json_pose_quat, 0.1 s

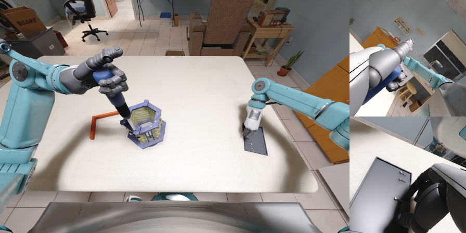R 427 -350 10, -8 -13 -99, -86 51 0, 4, tips 17 33 106, 18 61 108, 6 43 74. L 321 113 369, -77 -63 1, -63 77 1, 0, tips 66 -95 80, 22 -46 80, 5 -39 76. Base. Head 0 55. Camera 168 0 523, 57 0 -82, 0 -100 0
{"right": {"position": [0.427, -0.350, 0.010], "rotation": [0.069, 0.493, -0.866, 0.038], "gripper": 0.004, "thumb": [0.017, 0.033, 0.106], "index": [0.018, 0.061, 0.108], "middle": [0.006, 0.043, 0.074]}, "left": {"position": [0.321, 0.113, 0.369], "rotation": [0.671, 0.240, -0.660, 0.236], "gripper": 0.000, "thumb": [0.066, -0.095, 0.080], "index": [0.022, -0.046, 0.080], "middle": [0.005, -0.039, 0.076]}, "base": [0.000, 0.000, 0.000], "head": [0.002, 0.961]}

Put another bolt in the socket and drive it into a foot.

{"right": {"middle": [0.006, 0.044, 0.074]}, "left": {"position": [0.319, 0.113, 0.369], "rotation": [0.670, 0.241, -0.662, 0.234], "thumb": [0.064, -0.096, 0.080], "index": [0.022, -0.046, 0.076], "middle": [0.005, -0.041, 0.071]}}
